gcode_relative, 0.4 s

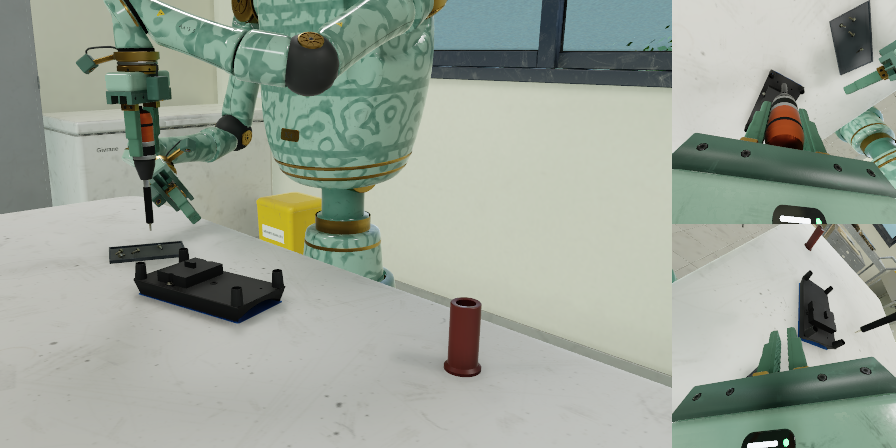R 360 -43 89, -2 88 -47, 64 37 67, 11. L 498 64 245, -1 0 -100, -87 -50 1, 36. Base. Camera 967 1070 395, -64 -72 -25, -75 66 0

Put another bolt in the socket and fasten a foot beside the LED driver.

T1 G91 G1 X7.9 Y-23.4 Z-6.4 A-23.0 B-23.7 C28.1 S10.9
T2 G91 G1 X28.7 Y7.8 Z-33.2 A0.0 B0.0 C0.0 S26.7
